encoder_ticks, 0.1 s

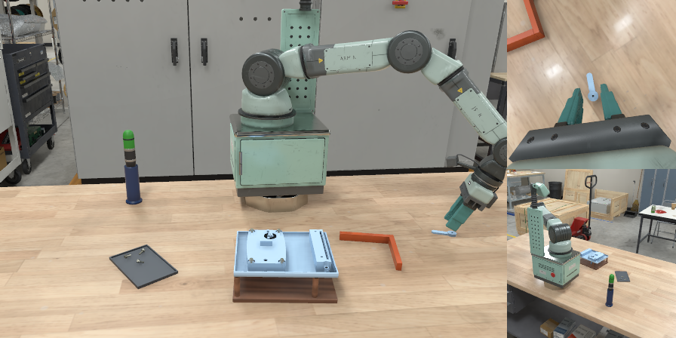R joints -64 73 -8 63 5 69 -10, 265 415 40, -17 -39 -91, -92 39 1, 34. Camera 1257 -218 573, -93 11 -35, 11 99 1
1317,2884,1957,2765,2109,2834,1938,34

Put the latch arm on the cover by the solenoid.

1316,2898,1958,2757,2106,2827,1936,28
